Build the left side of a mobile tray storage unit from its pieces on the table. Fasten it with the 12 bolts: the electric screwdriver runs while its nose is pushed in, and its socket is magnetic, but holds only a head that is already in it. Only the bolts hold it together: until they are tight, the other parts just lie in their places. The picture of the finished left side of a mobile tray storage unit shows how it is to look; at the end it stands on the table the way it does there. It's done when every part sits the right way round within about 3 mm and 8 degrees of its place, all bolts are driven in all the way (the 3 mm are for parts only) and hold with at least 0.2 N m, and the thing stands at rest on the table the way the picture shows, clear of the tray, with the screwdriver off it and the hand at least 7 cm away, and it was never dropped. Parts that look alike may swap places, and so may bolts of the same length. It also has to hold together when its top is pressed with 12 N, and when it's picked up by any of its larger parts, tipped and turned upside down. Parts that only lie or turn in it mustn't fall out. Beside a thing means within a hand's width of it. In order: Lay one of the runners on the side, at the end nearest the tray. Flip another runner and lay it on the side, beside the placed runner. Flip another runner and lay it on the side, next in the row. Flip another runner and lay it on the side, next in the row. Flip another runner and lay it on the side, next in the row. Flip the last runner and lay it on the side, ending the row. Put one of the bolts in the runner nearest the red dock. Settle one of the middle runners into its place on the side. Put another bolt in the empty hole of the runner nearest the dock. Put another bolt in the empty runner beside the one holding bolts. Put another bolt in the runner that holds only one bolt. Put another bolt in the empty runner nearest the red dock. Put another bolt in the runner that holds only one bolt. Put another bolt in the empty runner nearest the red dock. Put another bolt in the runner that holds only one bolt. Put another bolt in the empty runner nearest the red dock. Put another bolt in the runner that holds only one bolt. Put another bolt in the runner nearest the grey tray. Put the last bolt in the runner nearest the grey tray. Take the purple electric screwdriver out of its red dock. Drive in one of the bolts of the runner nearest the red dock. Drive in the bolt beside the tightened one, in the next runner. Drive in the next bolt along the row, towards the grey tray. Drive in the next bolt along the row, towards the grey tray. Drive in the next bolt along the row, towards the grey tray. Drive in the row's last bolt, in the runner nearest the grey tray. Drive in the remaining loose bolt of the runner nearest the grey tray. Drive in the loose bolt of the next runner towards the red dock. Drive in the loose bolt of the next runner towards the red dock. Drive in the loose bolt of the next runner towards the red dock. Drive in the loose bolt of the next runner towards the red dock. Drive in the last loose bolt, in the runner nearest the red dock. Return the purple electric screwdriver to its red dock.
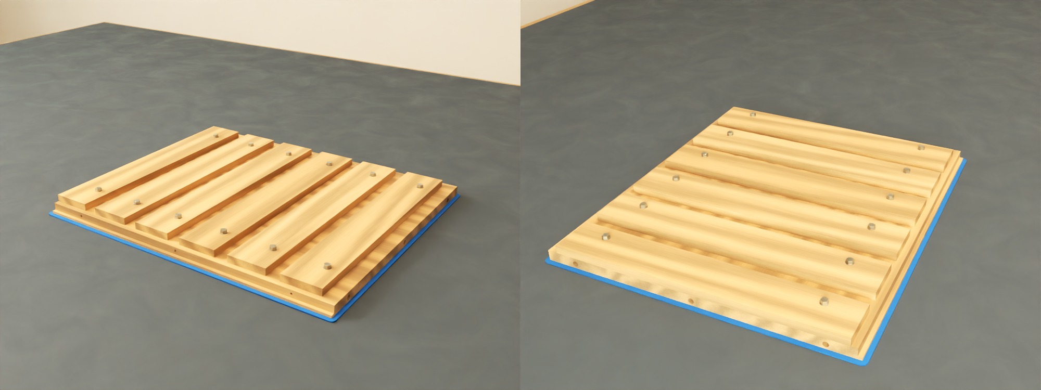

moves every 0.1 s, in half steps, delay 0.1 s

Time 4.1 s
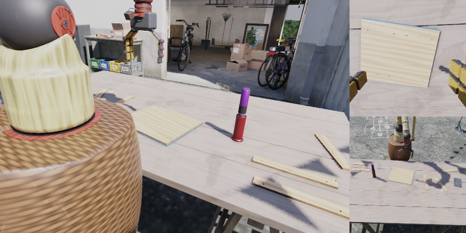C525 R469544461499600499411500546132e448407383

R500496497
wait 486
R499500498500500500460
R488506510500498500460
R472514526500496500460
R457522543500492500500
R446530554501490502460
R437534559503488500460
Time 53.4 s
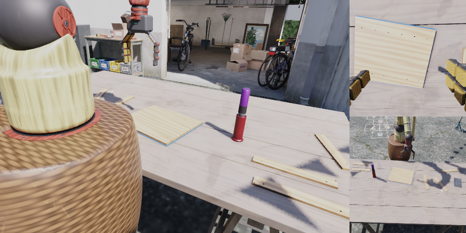C525 R465546465499600498410500544125e447410389

R433534560503488500460
R432534559501488502461
R432534556501488502500
R433536557501488502500
R433538557504488502500
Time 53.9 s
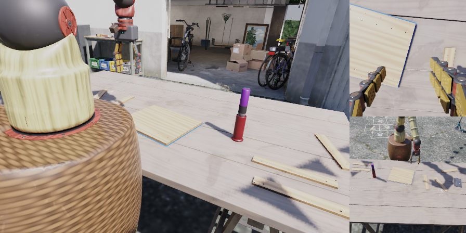C525 R446557483500600498406500533073e441418405

R433536560504488502500
R434532562501490502500
R435532563501490502500
R435536563501488502500
R434538559503488500500
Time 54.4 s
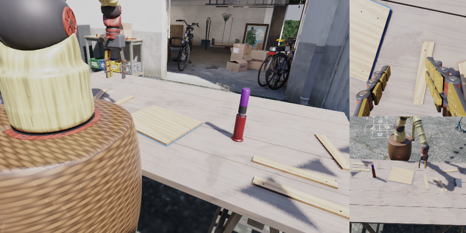C525 R428567500500600498403500523062e433430420

R438536556504488502500
R439534555504488502500
R440532557501488502500
R436532558501488502500
R433534560503488500500
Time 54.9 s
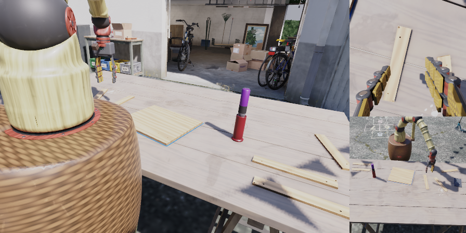C525 R413577514500600498401500513062e424445433

R433536560503490500500
R434536562503490503500
R443532557503490503500
R451526548503490500500
R463518533503492500500
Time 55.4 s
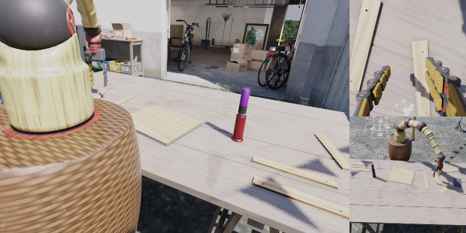C525 R394588532500600498400500503062e414465444

R475512520
R489504509
R497498500
R500494497
hold
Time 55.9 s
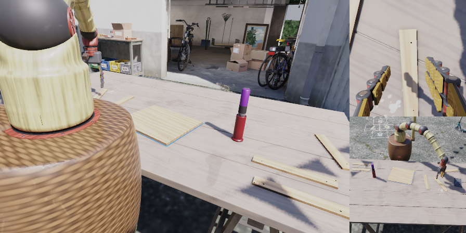C525 R388592538500600498400500499062e411474447

hold
hold
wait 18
R500498497500500500490
R498506501
R498518507
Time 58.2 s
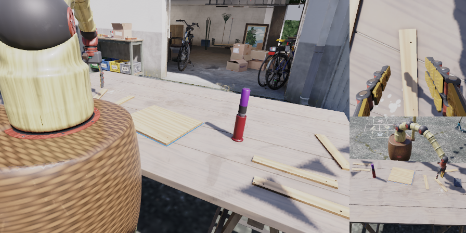C525 R388592538500600499400500499062e411474447

R497532515
R496544521
R497546518
R498540510
R501530502
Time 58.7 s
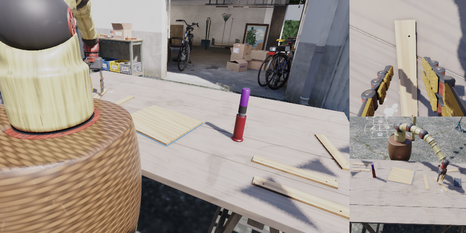C525 R387600542500600498400500499052e410487451

R502524496
R502512496
hold
hold
hold
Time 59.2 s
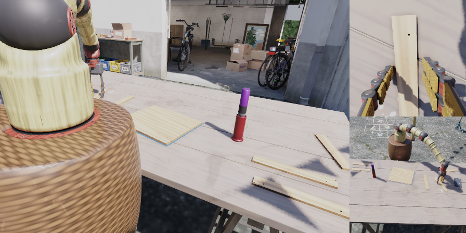C525 R386608544500600498400500499052e410492452

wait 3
R503494497
R505496496
R503500497
R502502496
R501502494
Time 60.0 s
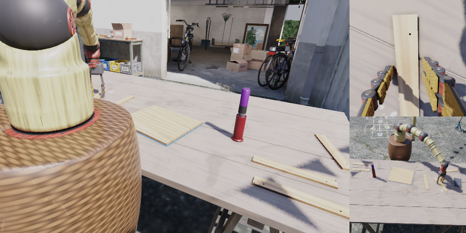C525 R387608544500600499400500499052e410492452

R501500494
R502500496
R502502496
R502496496
hold
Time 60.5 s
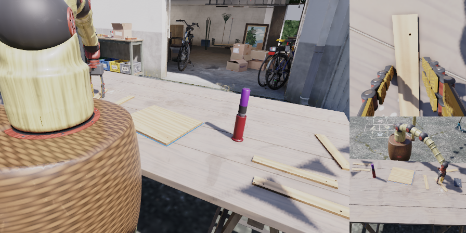C525 R387609544499600499400499499052e410492452

hold
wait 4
R500494497
R500490497
R500488497500500500479
hold
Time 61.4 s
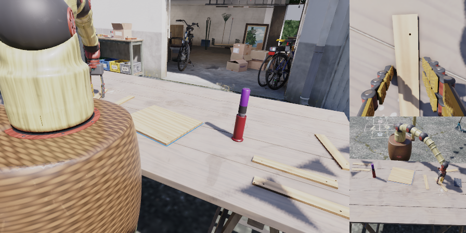C525 R387609544500600499400500499052e410492452

hold
hold
hold
hold
hold
